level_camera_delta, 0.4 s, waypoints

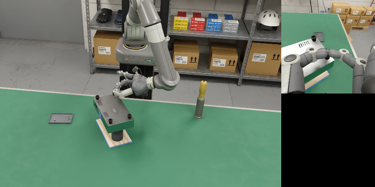R -101 855 1289, -93 32 16, 17 0 99, 0, tips 0 -13 158, 30 115 165, 0 10 160, -30 116 164. Base. Camera 1031, 2 56 83, 100 -3 0

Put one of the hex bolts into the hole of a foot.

R498504500498500490500t500500499i500505496m500499499r500500500 B500500500
